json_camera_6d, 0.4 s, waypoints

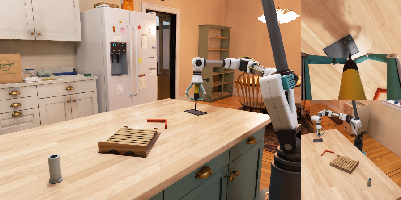R 333 24 1690, -1 99 17, -42 15 -90, 20, tips 0 -17 166, 13 7 166, -15 8 166. Base. Camera 446, -1 -98 -20
{"arm": {"position": [0.333, 0.024, 1.690], "rotation": [0.909, 0.075, -0.409, -0.416, 0.149, -0.897], "gripper": 0.020, "thumb": [0.000, -0.017, 0.166], "index": [0.013, 0.007, 0.166], "middle": [-0.015, 0.008, 0.166]}, "base": [0.000, 0.000, 0.000]}

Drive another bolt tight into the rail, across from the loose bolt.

{"arm": {"position": [0.379, 0.008, 1.705], "rotation": [0.964, 0.267, 0.008, -0.047, 0.196, -0.979], "gripper": 0.005, "thumb": [0.000, 0.005, 0.152], "index": [-0.006, -0.004, 0.150], "middle": [0.012, -0.011, 0.142]}, "base": [0.000, 0.000, 0.000]}
